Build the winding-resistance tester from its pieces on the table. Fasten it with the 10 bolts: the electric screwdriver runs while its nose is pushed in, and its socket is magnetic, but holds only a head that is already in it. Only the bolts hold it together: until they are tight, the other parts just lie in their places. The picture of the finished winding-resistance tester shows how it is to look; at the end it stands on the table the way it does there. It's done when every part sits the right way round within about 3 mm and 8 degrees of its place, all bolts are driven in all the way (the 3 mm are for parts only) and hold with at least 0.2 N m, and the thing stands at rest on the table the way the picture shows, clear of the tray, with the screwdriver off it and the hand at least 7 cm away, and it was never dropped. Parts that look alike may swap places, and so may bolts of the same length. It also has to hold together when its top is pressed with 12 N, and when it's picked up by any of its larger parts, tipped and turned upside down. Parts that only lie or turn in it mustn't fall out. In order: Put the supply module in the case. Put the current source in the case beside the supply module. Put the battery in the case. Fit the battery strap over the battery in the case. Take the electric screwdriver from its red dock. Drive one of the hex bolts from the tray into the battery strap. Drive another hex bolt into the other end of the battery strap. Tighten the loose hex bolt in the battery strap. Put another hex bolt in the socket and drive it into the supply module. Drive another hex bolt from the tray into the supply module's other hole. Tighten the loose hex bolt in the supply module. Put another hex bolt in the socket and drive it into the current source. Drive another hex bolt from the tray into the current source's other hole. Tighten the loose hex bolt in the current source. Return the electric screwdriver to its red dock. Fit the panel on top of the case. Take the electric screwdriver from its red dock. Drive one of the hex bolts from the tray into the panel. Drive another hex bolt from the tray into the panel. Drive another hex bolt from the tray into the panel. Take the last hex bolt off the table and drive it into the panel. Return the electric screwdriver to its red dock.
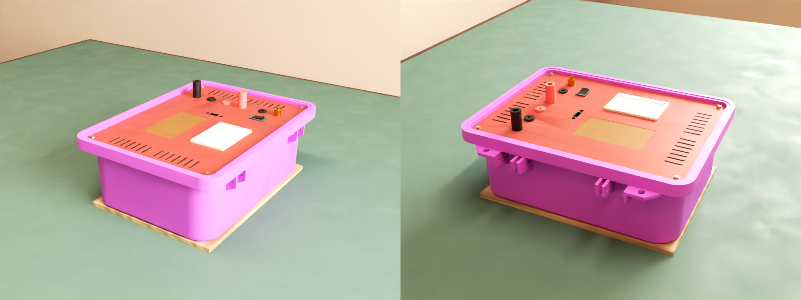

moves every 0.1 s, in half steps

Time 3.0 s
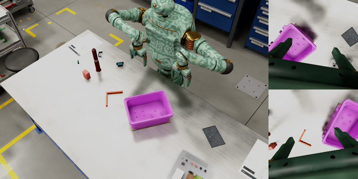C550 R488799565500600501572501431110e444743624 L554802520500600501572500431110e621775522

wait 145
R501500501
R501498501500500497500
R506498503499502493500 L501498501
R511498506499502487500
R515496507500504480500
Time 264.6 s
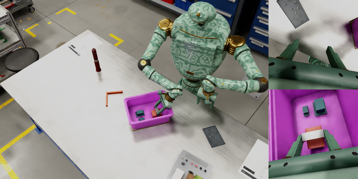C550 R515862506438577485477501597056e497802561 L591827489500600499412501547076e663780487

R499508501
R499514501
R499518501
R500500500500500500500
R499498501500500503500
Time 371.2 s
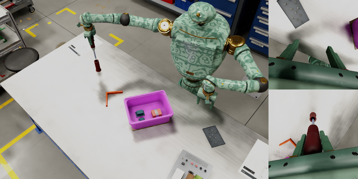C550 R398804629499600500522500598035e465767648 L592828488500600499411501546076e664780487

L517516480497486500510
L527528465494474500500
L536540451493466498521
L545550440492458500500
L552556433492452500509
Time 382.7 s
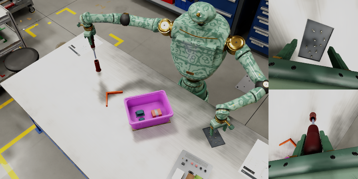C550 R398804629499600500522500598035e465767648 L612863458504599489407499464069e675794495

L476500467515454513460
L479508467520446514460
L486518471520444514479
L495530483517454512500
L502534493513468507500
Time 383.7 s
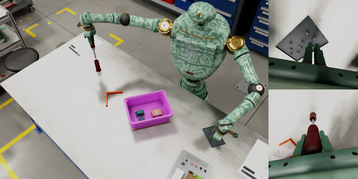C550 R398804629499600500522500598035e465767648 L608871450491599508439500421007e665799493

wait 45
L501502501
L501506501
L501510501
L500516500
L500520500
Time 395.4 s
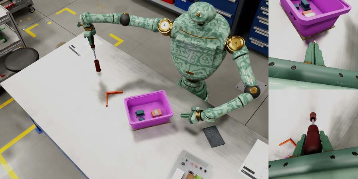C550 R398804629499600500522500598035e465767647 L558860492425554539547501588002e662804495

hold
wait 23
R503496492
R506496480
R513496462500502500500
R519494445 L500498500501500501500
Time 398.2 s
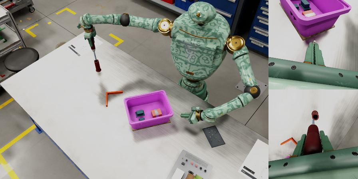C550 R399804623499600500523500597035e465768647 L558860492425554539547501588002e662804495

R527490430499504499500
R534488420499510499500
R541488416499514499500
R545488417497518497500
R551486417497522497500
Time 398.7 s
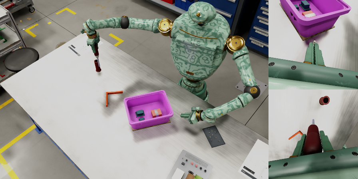C550 R409801601500600499534501594035e464771643 L558860492425553539547501588002e662804495

R555486422499524496500
R559486423499524496500
R562486426499524496500
R566484430499524496500
R572484433497524494500
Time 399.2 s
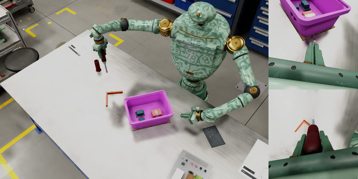C550 R426798581503600498555500584035e462771637 L558860492425553539547500588002e662804495

R575484436497524494500
R577484436499522496500e495484480
R580484439500522494500
R580482442500524494500
R580484445499524496500
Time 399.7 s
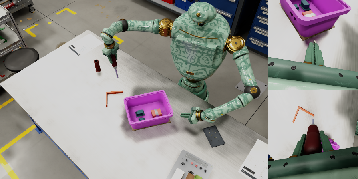C550 R447795565506600497571498570035e461769631 L558860492425553539547500588002e662804495

R580482448499524496500e496484470
R583482450500524494500
R584482452500524494500
R586486453500524494500
R587486455500524494500
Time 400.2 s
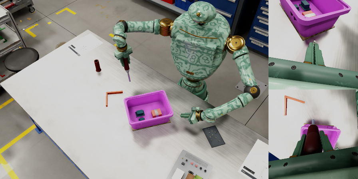C550 R467792553508600495584496554035e460765622 L558860492425553539547500588002e661804495

R587486455500524494500
R587488455500524494500
R588488453500524494500
R588486456500524494500
R590486460500524494500
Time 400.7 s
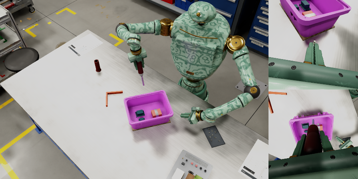C550 R492789540511599494594491532035e461761608 L558860492425553539547500588002e661804495

R591486462500524494500
R591486462502524493500
R590488460503522494500
R588490459503522494500 L501500501
R588492459500524494500
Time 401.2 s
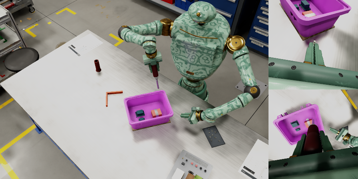C550 R517787529514599493599486510035e467755590 L558860492425553539547500588002e661804495

R588496459500524494500e534490434
R587500458502524493500 Le500496494
R586504453502522493500
R583512450501518496500
R577514448499512496500
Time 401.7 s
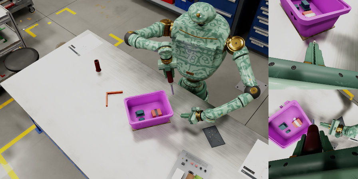C550 R539789516517598492598482491035e478752572 L558860492425553539547500588002e662804494

R569524447499510496500e549520439
R548534443
R528544437
R511554442
R499558453
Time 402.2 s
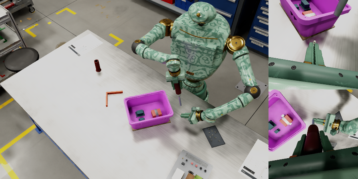C550 R548801501518598492597481488035e489760559 L558860492425553539547500588002e662804495

R496554467
R499550482
R500538492
R501524496
R501510499
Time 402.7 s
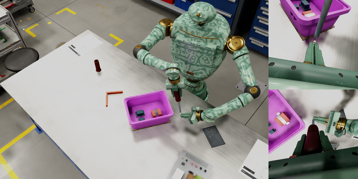C550 R548812497518598491597481488035e491769557 L558860492425553539547501588002e662804495

hold
hold
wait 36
R503498500
R507502499
R509504497
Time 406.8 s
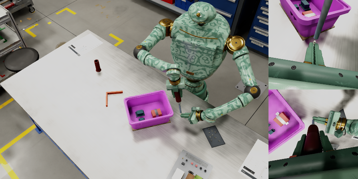C550 R549813497518598491597481488035e491769556 L558860492425553539547500588002e662804495

R510502496
R509502497
R503504500
R499506504
R494504506
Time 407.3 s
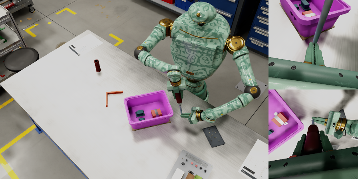C550 R550815496518598491597481488035e492770555 L558860492425553539547500588002e662804495

R496504504
R499502504
R499502504
R496500504 L501496501
R497500503
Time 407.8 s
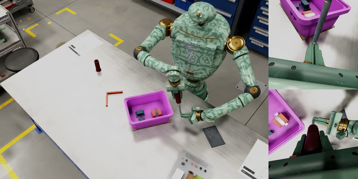C550 R549816497518598491597481488035e491771556 L558860492425553539547500588002e662804495

R499500504
R501496501
hold
hold
hold
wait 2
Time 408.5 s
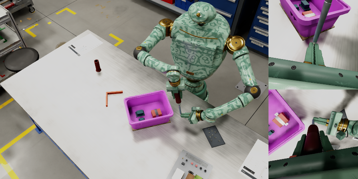C550 R549816497518598491597481488035e491771556 L558860492425553539547500588002e662803495

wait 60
R500498500
R499500499
R499502499
R500502500
R503500503
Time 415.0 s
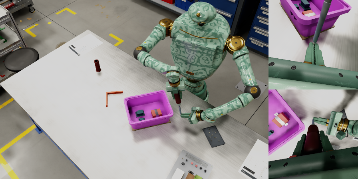C550 R549816497519598491597480488035e491772556 L558860492425554539547500589002e662803495

R503500506
R500500506
R496502504
R496502501
R497500497500500500500
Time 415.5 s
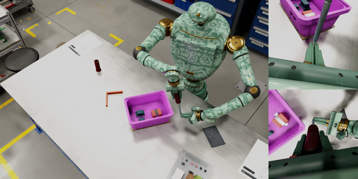C550 R549816497519598491597480488035e491772557 L558860493425554539547500588002e661803494

R501500496
R504500499
R504500501497492503500
R503498503491464506500
R501498501487438507500
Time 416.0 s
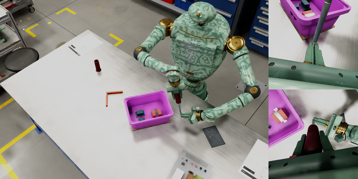C550 R549816497518598491598482506035e491772556 L558860492425553539547501588002e662803494

R501500501484426507500
R501498501484424507500
R501498501484424507500
R501500501484426507500 L501498501
R501500501486426508500e507528499
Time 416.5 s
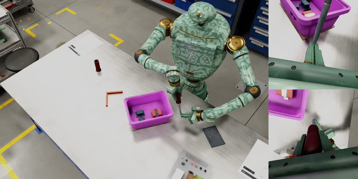C550 R549817497518598490570494571035e492778556 L558860492425553539547500588001e662803495

R501498501487436507500
R501500501493464504500
R501498501
hold
hold
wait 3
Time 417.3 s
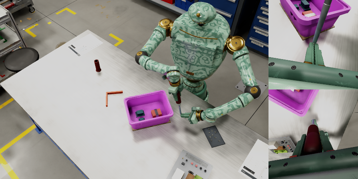C550 R549817497518598490553499585035e494781556 L558860492425553539547500588001e662803494

hold
hold
hold
hold
hold
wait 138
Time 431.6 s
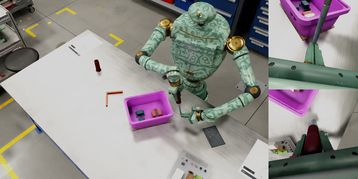C550 R549817497518598490553499585035e494781556 L558860492425553539547500588001e662804494

hold
hold
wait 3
L501500501500500500514
L501500501500500500508
L501500501
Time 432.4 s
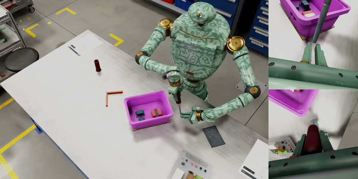C550 R549817497518598490553499585035e494781556 L558860492425553539547500588008e662804494

L506506503
R500492503 L517512503
R499482504 L537514503
R493470507 L555510499
R483456511 L575502489499500499500
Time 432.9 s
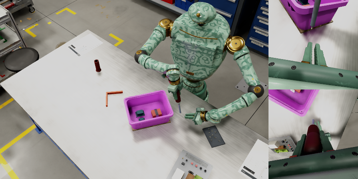C550 R548813498518598490553499585035e493779556 L568863492425553539546500589008e668804497

R469444516 L585494476494502497500
R452442525 L585486465487506493500
R440448533500500503500 L581482455478510485500
R427462540503500506500 L576484446465516475500
R420474544507502510500 L570488440455520465500
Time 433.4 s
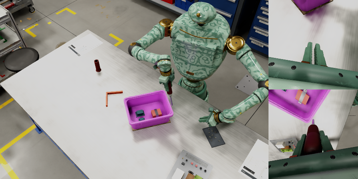C550 R533801506515598491553499585035e483769564 L590859480437571532555512583008e681795498

R416488545508502514500 L565492432450526460500
R419502545508502517500e465488542 L561496425448530455500
R430524540508502517500 L552504422450532451500e465462473
R446542530508500514500 L542512420453534448500
R464556521507500510500 L530524421458534448500
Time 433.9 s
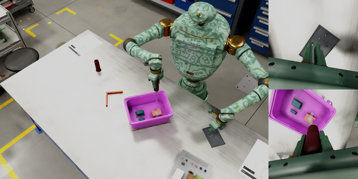C550 R514807516501600499554501584035e474768574 L604861460480598506582514556008e676784492

R481562512504502507500 L518536432465530453500
R491564506 L508542451472524463500
R499560501501500501500 L502540468481516474500
R501554501 L500530483489508486500
R503546500 L500518494494504494500
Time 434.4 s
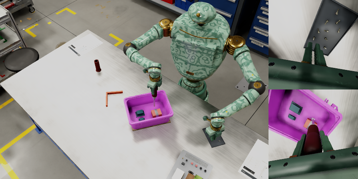C550 R513822516499600500554501584035e474779576 L605870451504599490591501541008e661787488

R501530501 L500508500
R503516503
R501506501 L499498501500500500500
R501500501
hold
hold
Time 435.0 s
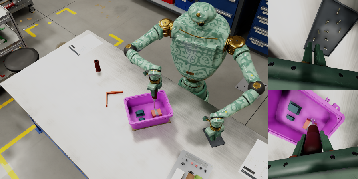C550 R513827516499600500554501584035e474782576 L605871451504599489592500540008e661788488

hold
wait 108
R501500501
R503504497
R504506496e507514496
R504506496
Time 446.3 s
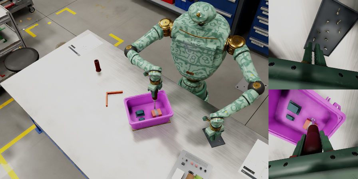C550 R513829515499600500554500584035e475784576 L605871450504599489592500540008e661788488

R504506499
R503506500
hold
R501500501
R501500501
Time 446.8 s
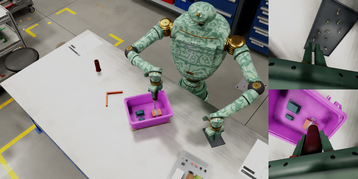C550 R514831515499600500554501584035e475786575 L605872451504599489592500540008e661788488

R501500501
hold
R501500501
hold
R501500501
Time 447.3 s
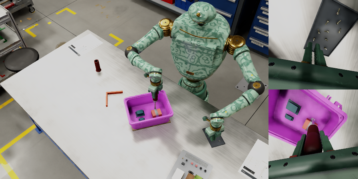C550 R514832515499600500554501584035e476786575 L605871451504599489592500540008e661788488

hold
R500500500
R500498500
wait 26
R501498501
R503498500
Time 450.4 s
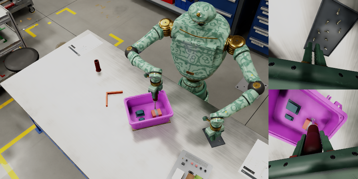C550 R514832515499600500554500584035e476786575 L605871451504599489592500540008e661788488

hold
R503498500
hold
hold
R500500500
R500502500
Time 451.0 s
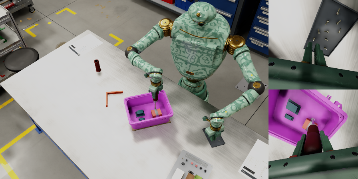C550 R514832515499600500554501584035e476786575 L605871451504599489592500540008e661788488

hold
R500506500
R500496500
hold
hold
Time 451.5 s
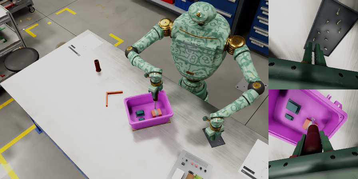C550 R514832515499600500554500584035e476786575 L605872451504599489592500540008e661788488

hold
hold
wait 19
R500494503
R500490503
R497484506
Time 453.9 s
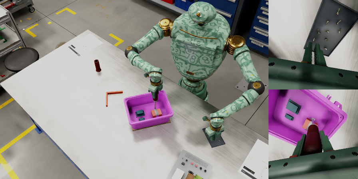C550 R514831515499600500554500584035e476786575 L605871451504599489592500540008e661788488

R494482511
R493482510
R494486508
hold
hold
R499496501
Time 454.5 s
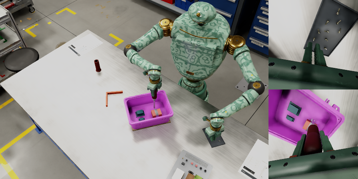C550 R513828517499600500554501584035e474783577 L605872451504599489592500540008e661788488

hold
hold
hold
hold
hold
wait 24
